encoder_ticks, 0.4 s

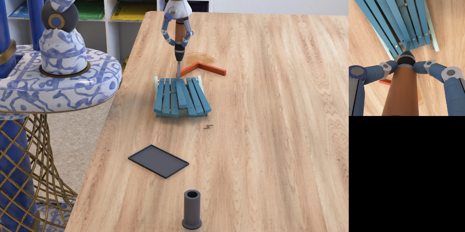R joints -3 22 34 117 -20 44 -85, 405 204 177, 4 -2 -100, -70 72 -4, 29, tips 0 -24 145, 18 10 144, -18 13 145. Torso joints 528. Base. Camera 531 -1639 903, -7 87 -48, 100 8 0
2011,2296,2431,3383,1817,2553,1083,29,0,-24,145,18,10,144,-18,13,145,528,0,0,2048

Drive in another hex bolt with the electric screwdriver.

2012,2294,2432,3384,1818,2552,1083,14,-1,-3,135,0,1,135,6,-6,127,528,0,0,2048
